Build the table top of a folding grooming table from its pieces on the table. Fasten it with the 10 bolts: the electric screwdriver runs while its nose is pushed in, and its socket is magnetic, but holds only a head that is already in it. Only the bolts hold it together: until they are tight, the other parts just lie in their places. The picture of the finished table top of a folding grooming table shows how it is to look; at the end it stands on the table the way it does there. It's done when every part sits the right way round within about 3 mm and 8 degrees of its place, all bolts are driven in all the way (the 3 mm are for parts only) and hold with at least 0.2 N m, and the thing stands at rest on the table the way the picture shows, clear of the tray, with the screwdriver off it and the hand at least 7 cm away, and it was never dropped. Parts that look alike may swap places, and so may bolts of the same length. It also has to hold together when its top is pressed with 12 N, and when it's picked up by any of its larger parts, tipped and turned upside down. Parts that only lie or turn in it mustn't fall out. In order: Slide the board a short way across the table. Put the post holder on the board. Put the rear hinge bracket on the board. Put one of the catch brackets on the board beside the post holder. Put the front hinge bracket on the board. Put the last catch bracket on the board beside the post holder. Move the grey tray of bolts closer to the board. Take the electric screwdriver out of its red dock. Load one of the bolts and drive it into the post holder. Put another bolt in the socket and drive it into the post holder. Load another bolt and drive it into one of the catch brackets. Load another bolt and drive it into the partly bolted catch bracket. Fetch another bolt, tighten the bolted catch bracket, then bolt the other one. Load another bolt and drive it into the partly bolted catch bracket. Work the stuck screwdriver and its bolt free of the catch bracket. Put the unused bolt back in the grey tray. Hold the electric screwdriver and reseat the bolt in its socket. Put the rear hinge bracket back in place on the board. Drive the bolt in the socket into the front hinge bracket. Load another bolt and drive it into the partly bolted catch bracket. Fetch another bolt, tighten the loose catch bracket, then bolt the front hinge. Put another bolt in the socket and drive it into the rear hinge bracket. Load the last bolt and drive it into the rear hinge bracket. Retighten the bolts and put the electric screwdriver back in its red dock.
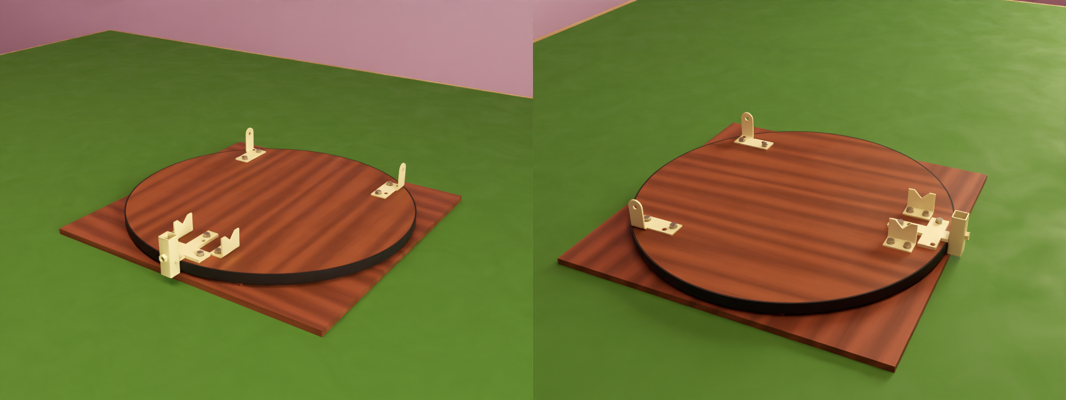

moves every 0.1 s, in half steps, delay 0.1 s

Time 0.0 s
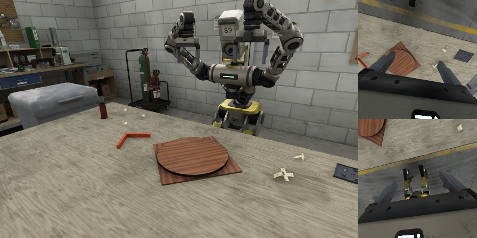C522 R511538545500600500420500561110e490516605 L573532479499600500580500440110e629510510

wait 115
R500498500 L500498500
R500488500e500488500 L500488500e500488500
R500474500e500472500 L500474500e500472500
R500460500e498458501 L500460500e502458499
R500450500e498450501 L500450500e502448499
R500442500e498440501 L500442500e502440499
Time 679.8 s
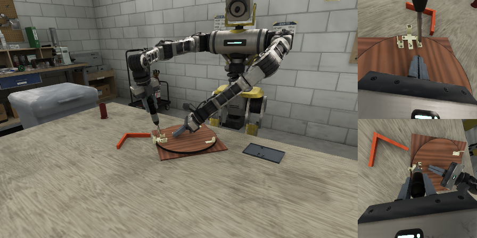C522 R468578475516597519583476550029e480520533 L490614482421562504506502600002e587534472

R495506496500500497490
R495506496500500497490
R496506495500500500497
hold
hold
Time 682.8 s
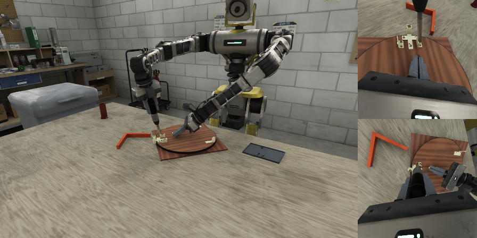C522 R469580475515597519584477550030e480521533 L490614482421562504506502600002e587534472

hold
hold
R494506495498500501490
R496506495498498501470
hold
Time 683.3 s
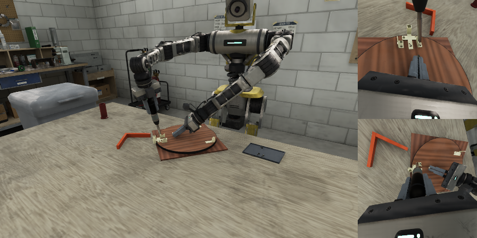C522 R468580475515597519584477550030e480521533 L490614482421561504506502600002e587534472

R494506495
hold
hold
hold
hold
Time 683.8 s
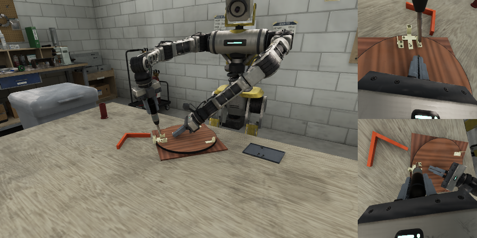C522 R469580475515597519583477551029e480521533 L490614482421561504506502600002e587534472

R495508496
R494506495
hold
hold
hold
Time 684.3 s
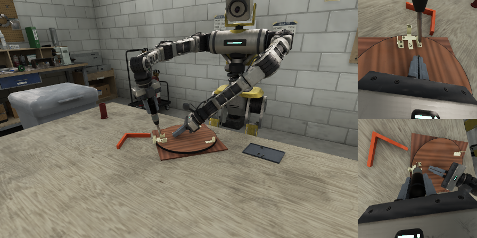C522 R468580475515597519583477550029e480521533 L490614482421561504506502600002e587534472

hold
hold
hold
hold
hold
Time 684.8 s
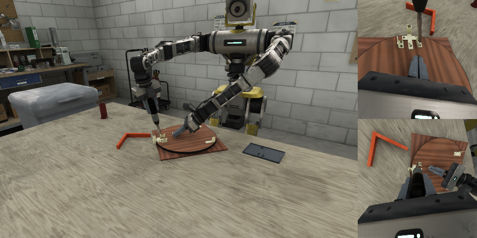C522 R468580475515597519583477550029e480521533 L490614482421562504506502600002e587534472

hold
hold
hold
hold
hold
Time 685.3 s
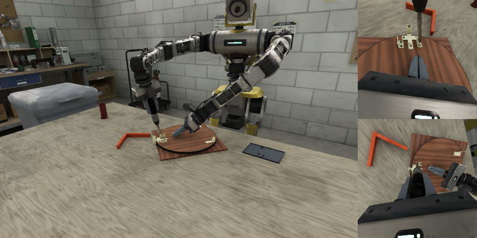C522 R468580475515597519583477551030e480521533 L490614482421561504506502600002e587534472

hold
hold
hold
hold
hold
